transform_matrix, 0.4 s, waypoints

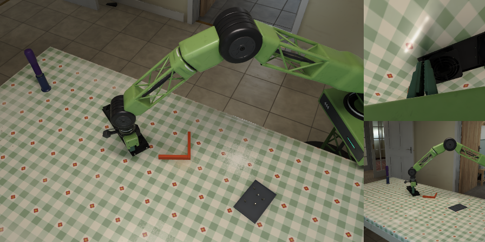R 1048 -31 24, 0 1 -100, 24 -97 -1, 4. Base. Camera 979 693 1084, -12 -61 -78, -98 19 0
matrix: 0.971 0.241 -0.004 1.048 0.241 -0.971 0.006 -0.031 -0.003 -0.007 -1.000 0.024; gripper: 0.004
base: 0.000 0.000 0.000

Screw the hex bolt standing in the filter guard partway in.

matrix: 0.971 0.241 -0.004 1.048 0.241 -0.971 0.006 -0.030 -0.002 -0.007 -1.000 0.022; gripper: 0.000
